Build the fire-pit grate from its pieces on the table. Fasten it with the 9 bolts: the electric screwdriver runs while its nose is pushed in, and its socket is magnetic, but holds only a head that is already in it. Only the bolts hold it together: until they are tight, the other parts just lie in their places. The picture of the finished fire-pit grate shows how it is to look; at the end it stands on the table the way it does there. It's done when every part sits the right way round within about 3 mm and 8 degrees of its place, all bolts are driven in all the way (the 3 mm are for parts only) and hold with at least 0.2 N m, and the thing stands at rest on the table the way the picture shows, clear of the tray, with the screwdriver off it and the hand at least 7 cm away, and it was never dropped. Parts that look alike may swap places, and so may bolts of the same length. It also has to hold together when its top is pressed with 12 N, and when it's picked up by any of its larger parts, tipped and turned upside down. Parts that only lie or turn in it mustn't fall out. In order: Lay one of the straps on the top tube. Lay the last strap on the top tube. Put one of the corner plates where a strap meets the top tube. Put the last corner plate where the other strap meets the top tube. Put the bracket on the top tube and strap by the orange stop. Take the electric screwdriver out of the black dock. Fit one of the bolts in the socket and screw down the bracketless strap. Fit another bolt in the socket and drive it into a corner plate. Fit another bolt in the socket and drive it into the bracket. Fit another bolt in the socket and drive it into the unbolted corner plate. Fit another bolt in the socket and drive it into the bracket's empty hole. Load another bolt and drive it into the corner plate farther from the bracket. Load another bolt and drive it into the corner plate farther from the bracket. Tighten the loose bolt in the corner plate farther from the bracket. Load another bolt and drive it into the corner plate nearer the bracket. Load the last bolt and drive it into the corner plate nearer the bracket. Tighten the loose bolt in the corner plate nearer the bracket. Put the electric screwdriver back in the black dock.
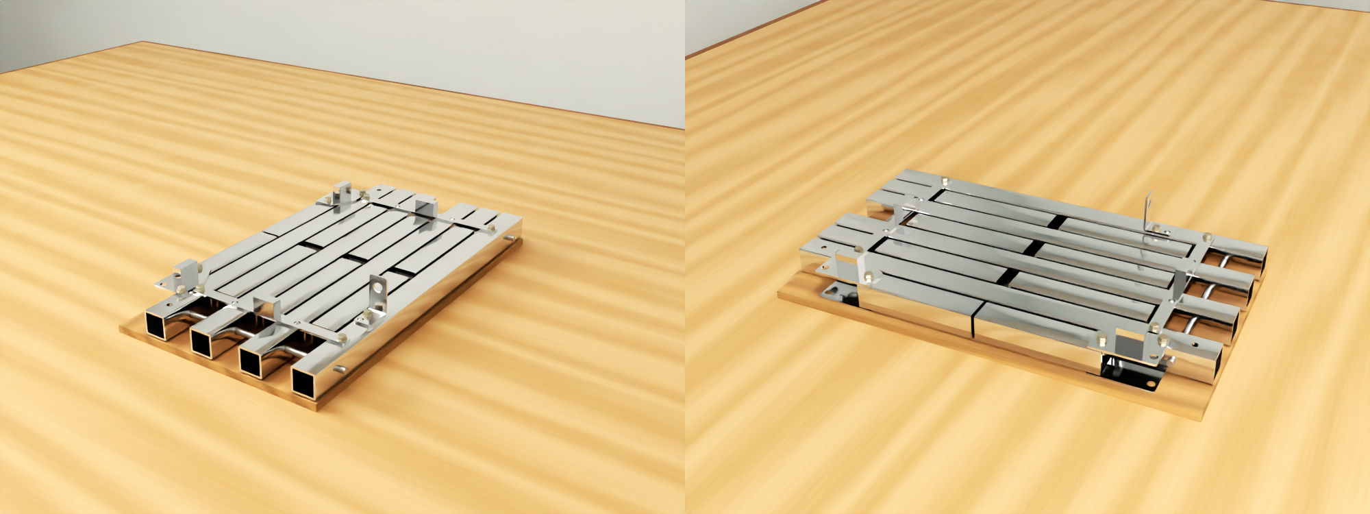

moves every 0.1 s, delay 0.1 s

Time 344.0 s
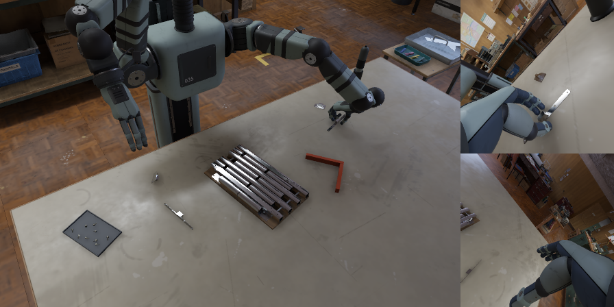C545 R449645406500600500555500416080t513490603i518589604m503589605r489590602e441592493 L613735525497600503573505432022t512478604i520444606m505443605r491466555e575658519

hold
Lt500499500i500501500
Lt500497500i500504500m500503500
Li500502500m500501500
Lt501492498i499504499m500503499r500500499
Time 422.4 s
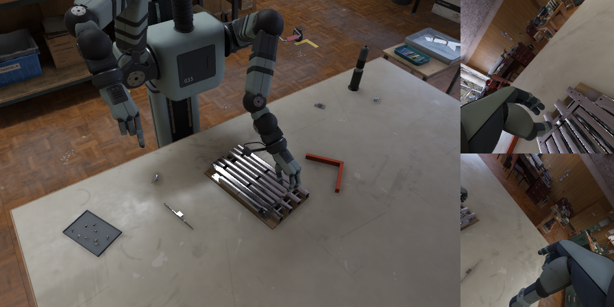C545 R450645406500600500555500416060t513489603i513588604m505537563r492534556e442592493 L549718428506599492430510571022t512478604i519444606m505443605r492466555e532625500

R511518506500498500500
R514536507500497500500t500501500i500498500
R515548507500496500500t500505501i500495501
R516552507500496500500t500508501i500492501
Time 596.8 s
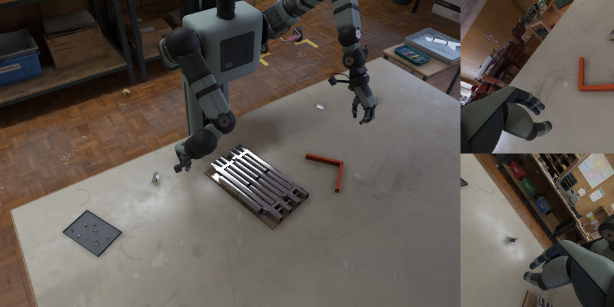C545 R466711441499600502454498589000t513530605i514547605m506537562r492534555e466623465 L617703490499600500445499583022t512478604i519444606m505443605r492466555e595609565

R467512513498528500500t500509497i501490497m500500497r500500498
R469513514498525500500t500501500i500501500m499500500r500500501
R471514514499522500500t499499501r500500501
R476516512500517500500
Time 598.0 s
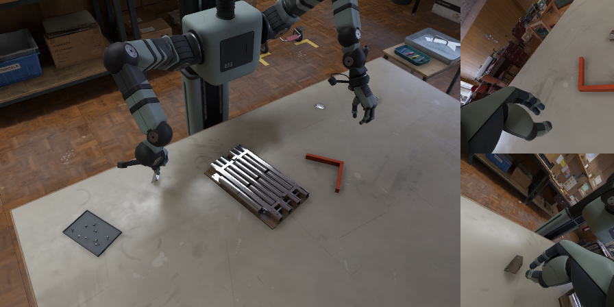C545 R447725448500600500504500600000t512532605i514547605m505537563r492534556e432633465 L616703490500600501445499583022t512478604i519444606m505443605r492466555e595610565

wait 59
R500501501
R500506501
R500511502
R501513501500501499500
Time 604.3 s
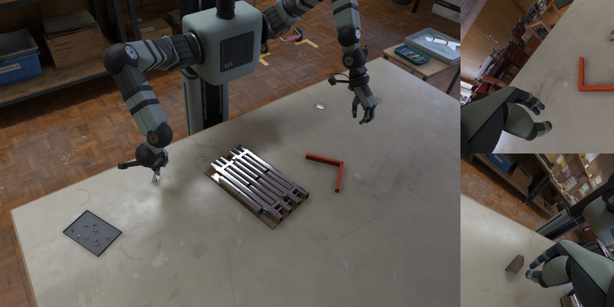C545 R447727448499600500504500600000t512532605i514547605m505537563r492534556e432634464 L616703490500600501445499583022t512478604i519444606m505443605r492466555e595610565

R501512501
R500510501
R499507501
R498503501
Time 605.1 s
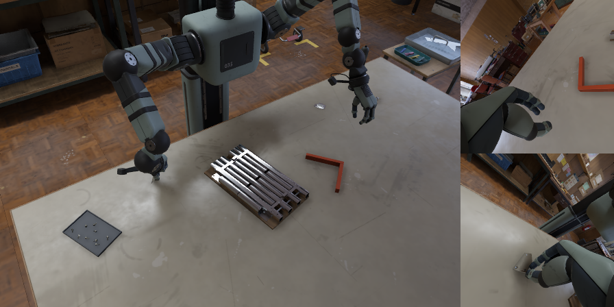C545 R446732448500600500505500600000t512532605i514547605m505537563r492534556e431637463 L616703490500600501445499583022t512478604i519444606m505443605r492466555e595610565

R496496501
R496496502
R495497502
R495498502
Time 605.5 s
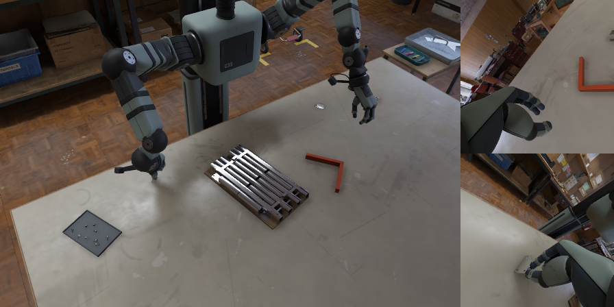C545 R444730449500600500505500600000t512532605i514547605m505537563r492534556e430636464 L616703490500600501445499583022t512478604i519444606m505443605r492466555e595610565

R495498501
R495499501
R495499502
R496499502
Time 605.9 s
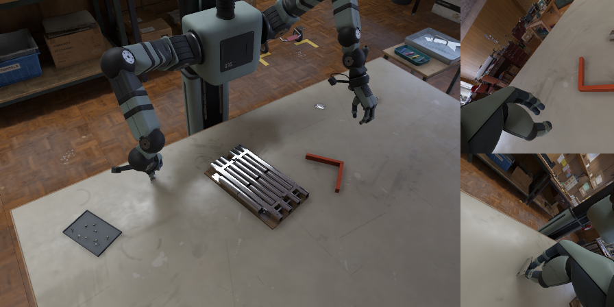C545 R442730449500600500505500600000t512532605i514547605m505537563r492534556e430636464 L616703490500600501445499583022t512478604i519444606m505443605r492466555e595610565

R496499502
R495499501
R495500501
R495500501
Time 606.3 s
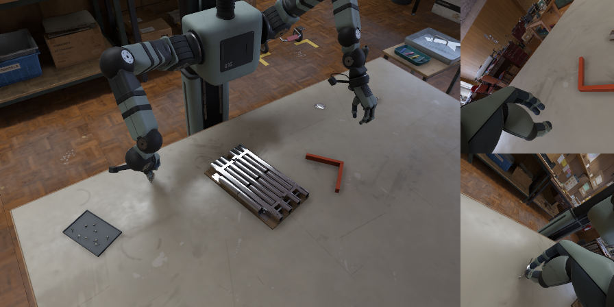C545 R440730449500600500505500600000t512532605i514547605m505537563r492534556e429636464 L616703490500600501445499583022t512478604i519444606m505443605r492466555e595610565

R495500502
R495499502
R496498502
R498493501
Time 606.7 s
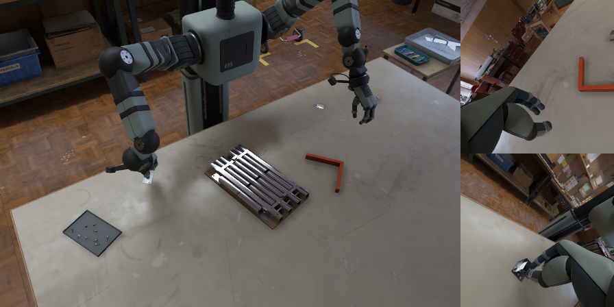C545 R438730449500600500505500600000t512532605i514547605m505537563r492534556e428636465 L616703490500600501445499583022t512478604i519444606m505443605r492466555e595610565

R499487501
R500481501
R500478501
R500479501e508483505
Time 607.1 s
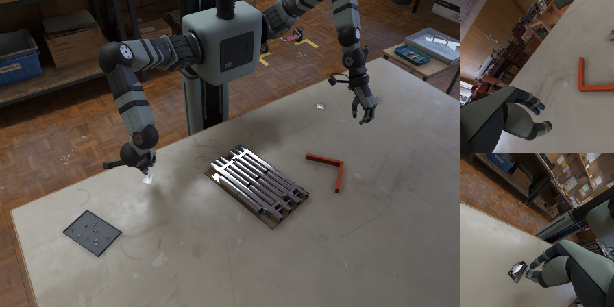C545 R437724449501600500505500600000t512532605i514547605m505537563r492534556e429632467 L616703490500600501445499583022t512478604i519444606m505443605r492466555e595610565

R500484502
R500491502
hold
hold
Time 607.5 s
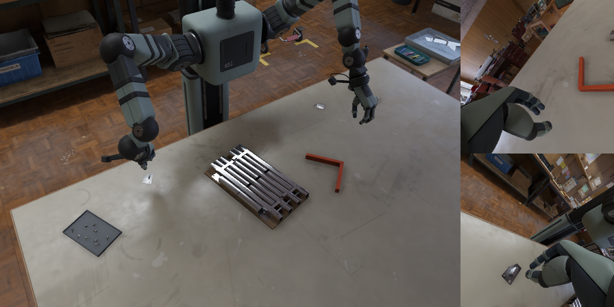C545 R437719449500600500505500600000t512532605i514547605m505537563r492534556e430628468 L616703490500600501445499583022t512478604i519444606m505443605r492466555e595610564

hold
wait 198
Rt500496501i499506502
Rt500483503i498520503
Rt500470501i498530501
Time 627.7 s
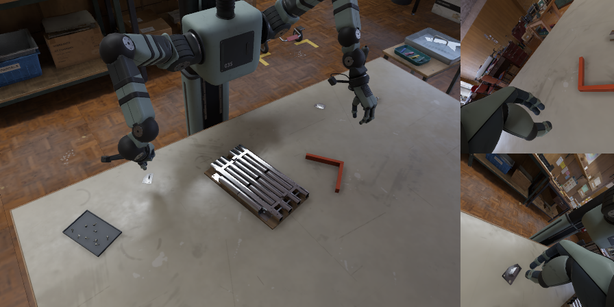C545 R437720449500600500505500600005t512528606i513554607m505537563r492534556e430628468 L616703490500600501445499583022t512478604i519444606m505443605r492466555e595610564

Rt501467499i499529498
Rt501471496i501521497
Ri501515496
Rt500491498i501509498
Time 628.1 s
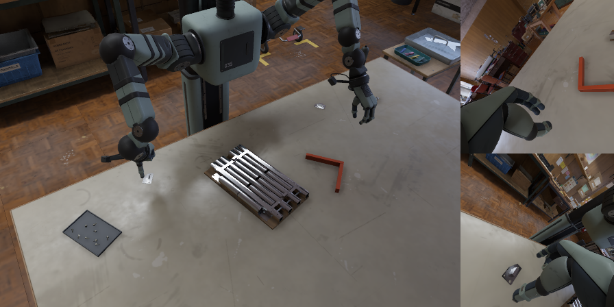C545 R437720449500600500505500600055t513493604i513584605m505537563r492534556e430628468 L616703490500600501445499583022t512478604i519444606m505443605r492466555e595610564

hold
hold
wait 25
R500497501499499500500
R500490501499495500500
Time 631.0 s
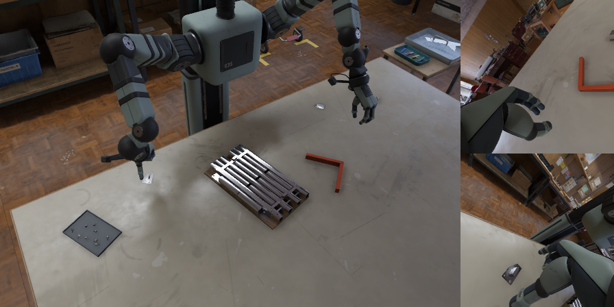C545 R437719449500600500505500600060t513490603i513589604m505537563r492534556e430628468 L616703490500600501445499583022t512478604i519444606m505443605r492466555e595610564

R500486501500490500500e518486501
R500491502500482500500
R500499504500476500500t500506501i500498500
R500505504500472500500t500509500i500495502
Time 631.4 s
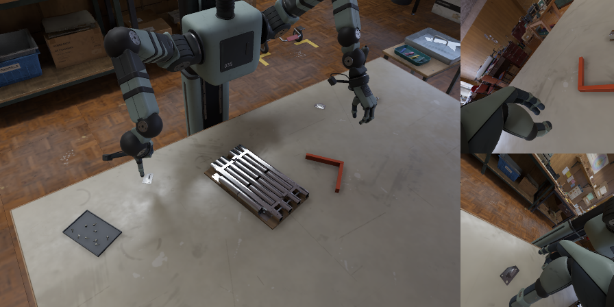C545 R437716449501600500481500598059t513491604i513588604m505537563r492534556e437623469 L617703490499600501445499583022t512478604i519444606m505443605r492466555e595610565

R499507503500470500500t500511495i500492500
R499507503500470500500t500512490i500490496
R499507503500470500500t500511487i500489491
R499508503500470500500t500510490i500490487
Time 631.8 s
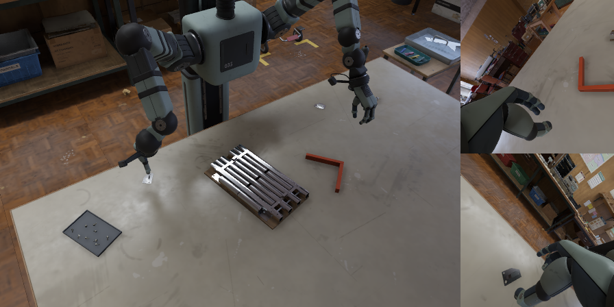C545 R437719450501600500446500584040t513504598i513578603m505537563r492534556e445620468 L616703490500600501445499583022t512478604i519444606m505443605r492466555e595610565

R499508503499470500500t500510494i500491490
R500507503499470500500t500511498i500491494
R500506502500471500500t501511500i501490499
R500506503500472500500t501510500i501490500
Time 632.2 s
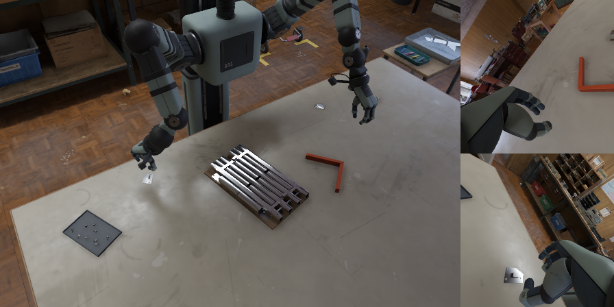C545 R436723451500600500413500549020t513518591i513564591m505537563r492534556e450618469 L616703490500600501445499583022t512478604i519444606m505443605r492466555e595610565

R500507503500474500500i501490500
R499507502499476500500i501495500
R499507501499479500500t500501500
R500508502500484500500t500495499i501497499m500500499r500500499
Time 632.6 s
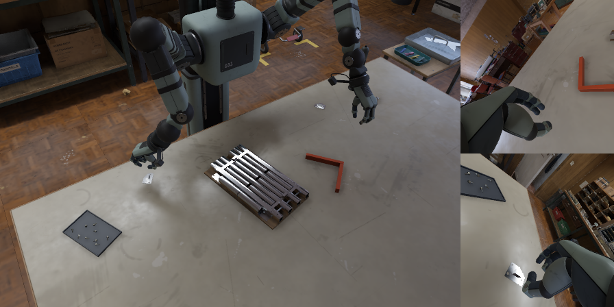C545 R436726451500600500402500518009t514525591i515556592m505537563r492534556e453617469 L617703490500600501445499583022t512478604i519444606m505443605r492466555e595610565

R500509502500488500500t500499499i501493498m500500497r500500498
R500510501500493500500t500503497i501490496r500500497
R500510501m500500497
R500507501t501506498i501496498m500500497r500500498
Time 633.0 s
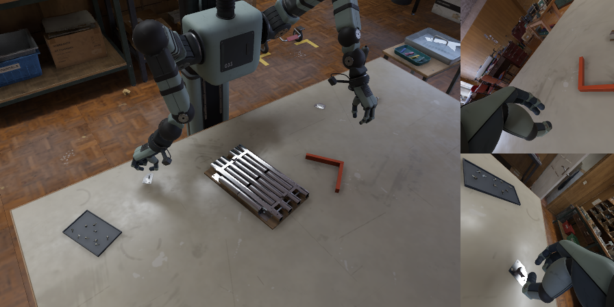C545 R436730452500600501400500503005t514525589i516548589m505537560r492534554e454620467 L617703490499600501445499583022t512478604i519444606m505443605r492466555e595610565

Rt500499502i499507503m500500502r500500502
R499499501m500500502
Rm500500502
Ri499502501m500500502
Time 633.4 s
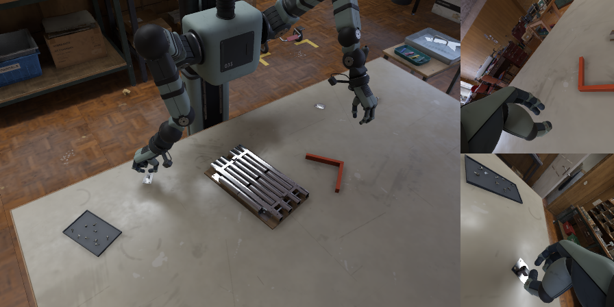C545 R436731451500600500400500504006t514526590i515553591m505537560r492534555e454620466 L616703490500600501445499583022t512478604i519444606m505443605r492466555e595610565

hold
hold
Rm500500501
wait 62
R500501501
R500506501
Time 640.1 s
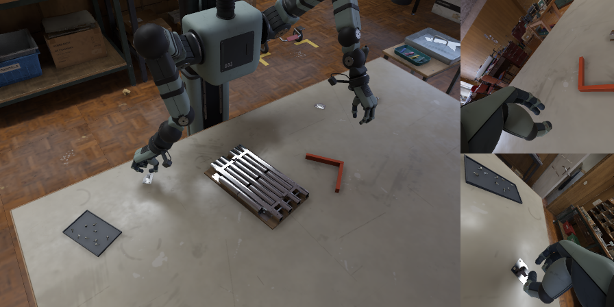C545 R436731452500600500400500504008t514525590i515554592m505536562r492534555e454621466 L616703490500600501445499583022t512478604i519444606m505443605r492466555e595610565

R500511501499501500500
R501514501
R501513500
R500510500
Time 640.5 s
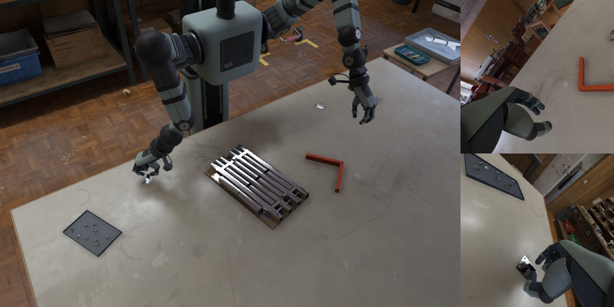C545 R437737451500600500400500505008t514525590i515554592m505536562r492534555e456625463 L616703490500600501445499583022t512478604i519444606m505443605r492466555e595610565

R499506501
hold
hold
Ri500499500
Rt500504500i500496500
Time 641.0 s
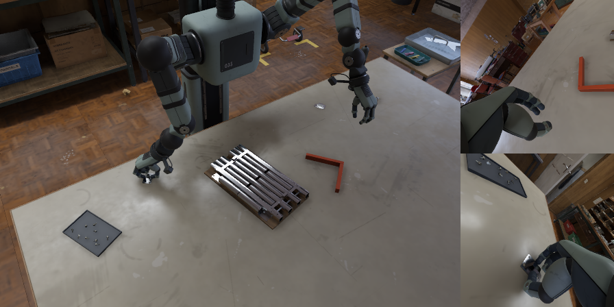C545 R436738451500600500400500505008t514525590i515554592m505536562r492534555e456627462 L616703490500600501445499583022t512478604i519444606m505443605r492466555e595610565

Ri501495500
Ri501495500
Rt501502500i501495500
Rt500502500i500495500
Rt500502500i500495500
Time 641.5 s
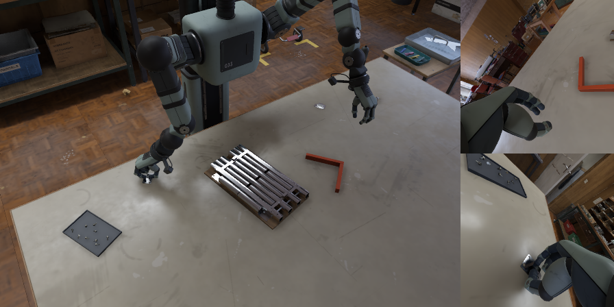C545 R436738451500600500400500505001t515529590i516548592m505536562r492534555e456627462 L616703490500600501445499583022t512478604i519444606m505443605r492466555e595610565

Rt500498500i500499499
Rt501501499i501497498m500500499
Rt501504497i501495496m500500497r500500498
Rt501506497i501494497
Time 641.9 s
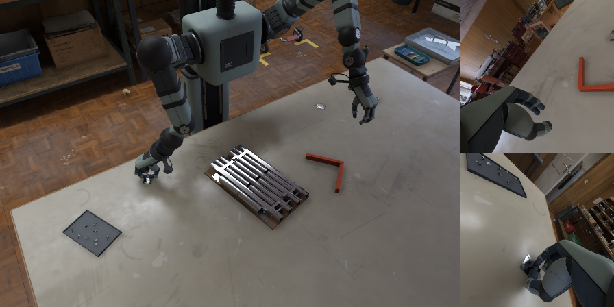C545 R436738451500600500400500505000t515528590i516546591m505536561r492534555e456627462 L616703490500600501445499583022t512478604i519444606m505443605r492466555e595610565

Ri501495497m500500497r500500497
Rt500507497i501494497m500500497
Rr500500498
Rm500500497r500500498
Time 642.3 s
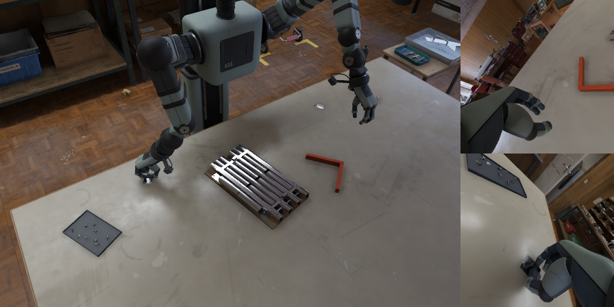C545 R436738451500600500400500505000t515529590i516546591m505537558r492534552e456627462 L616703490500600501445499583022t512478604i519444606m505443605r492466555e595610565

Rr500500498
Rm500500497r500500498
R500496501r500500498
R500491501m500500498r500500498
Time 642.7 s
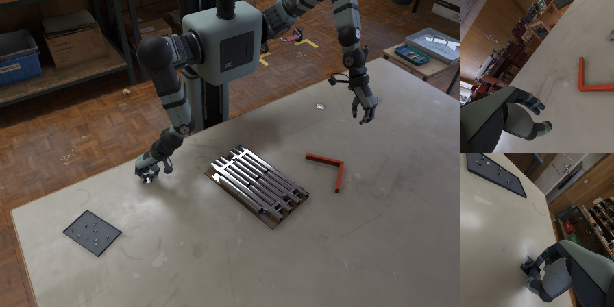C545 R436738451500600500400500505000t514529590i516546592m505537554r492534549e456626462 L616703490500600501445499583022t512478604i519444606m505443605r492466555e595610565

R500484501m500501498r500501498
R500480502
R500481502e493486510
R500485501r499501499
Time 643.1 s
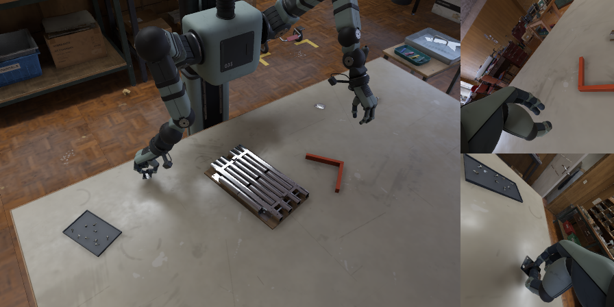C545 R436730452500600499400500505000t514529590i516546592m505538553r492535548e454620466 L617703490499600501445499583022t512478604i519444606m505443605r492466555e595610565

R499491501
hold
R500498501r500501500
hold
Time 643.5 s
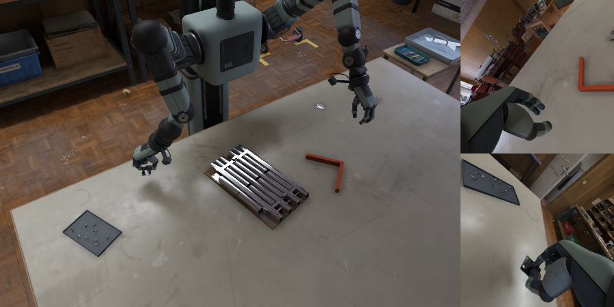C545 R436729452500600500400500505000t514529590i516546592m505538553r491536547e453619468 L616703490499600501445499583022t512478604i519444606m505443605r492466555e595610565

hold
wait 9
Rt501506498
hold
hold
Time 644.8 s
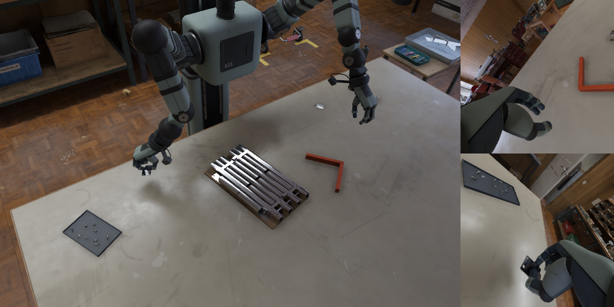C545 R436728452500600500400500505000t514529590i516546592m505538553r491536547e453619468 L616703490500600501445499583022t512478604i519444606m505443605r492466555e595610565

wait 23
Ri501494497
hold
hold
hold
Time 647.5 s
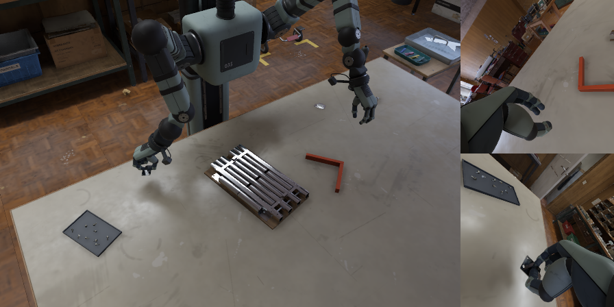C545 R436728452500600500400500505000t514529590i516546592m505538553r491536547e453619468 L616703490500600501445499583022t512478604i519444606m505443605r492466555e595610565

Rt502506497
hold
hold
hold
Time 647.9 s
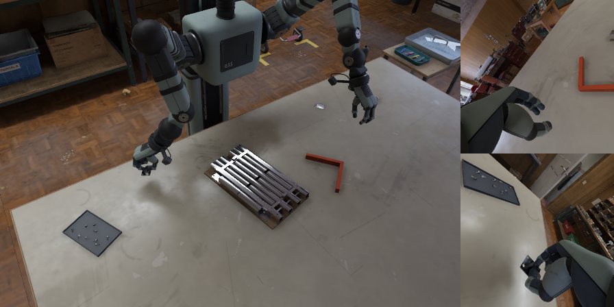C545 R436728452500600500400500505000t515529590i516546592m505538552r491536547e453619468 L616703490500600501445499583022t512478604i519444606m505443605r492466555e595610565

hold
hold
hold
hold
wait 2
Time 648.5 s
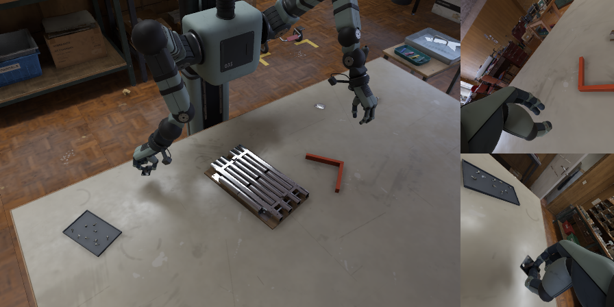C545 R436728452500600500400500505000t515529590i516545592m505538552r491536547e453619468 L616703490500600501445499583022t512478604i519444606m505443605r492466555e595610565

Rt500506497
hold
hold
hold
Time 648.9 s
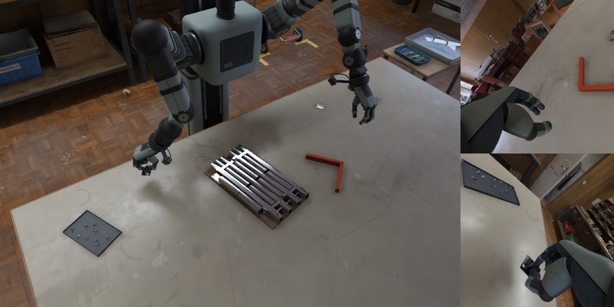C545 R436728452500600500400500505000t515529590i516545592m505538552r491536547e453619468 L616703490500600501445499583022t512478604i519444606m505443605r492466555e595610565

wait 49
Ri501494496
hold
hold
hold
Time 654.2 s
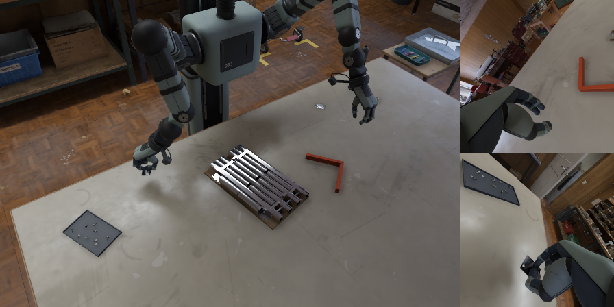C545 R436728452500600500400500505000t515529590i516545592m505538552r491536547e453619468 L616703490500600501445499583022t512478604i519444606m505443605r492466555e595610565

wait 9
R501495500502498499500
R503486500506495497500
R508482499510490494500
R514486498513485492500
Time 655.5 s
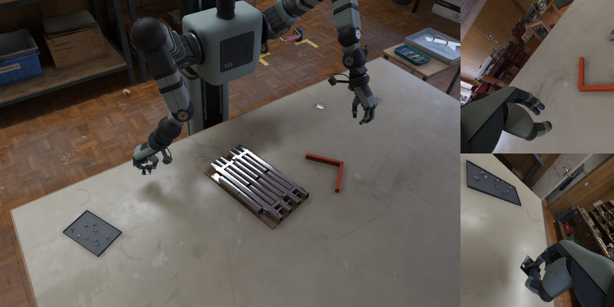C545 R438724451504600508400504497000t515529590i516545592m505538552r491536547e451615471 L616703490500600501445499583022t512478604i519444606m505443605r492466555e595610565

R518493498516481490500
R519497498517479489500
R518498498517478488500
R516498498516478487500
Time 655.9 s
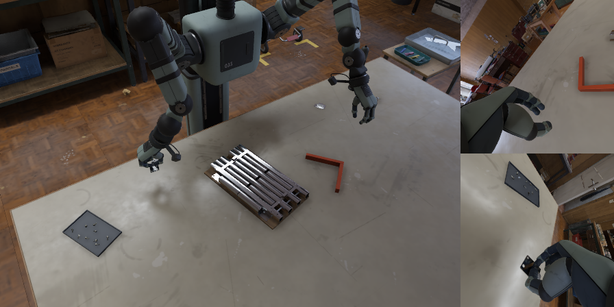C545 R445722451512595530405520475000t515529590i516545592m505538552r491536547e450613473 L617703490499600501445499583022t512478604i519444606m505443605r492466555e595610565

R515499499515477487500
R515500499514477487500
R515500499513477486500
R515500499512476486500
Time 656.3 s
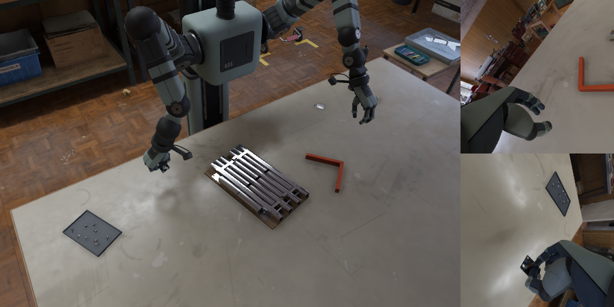C545 R452722451515583554423544453000t515529590i516545592m505538552r491536547e448613473 L616703490500600500445499583022t512478604i519444606m505443605r492466555e595610565

R515500500511476486500
R515501500510476485500
R514500499509475485500
R513499499508475485500
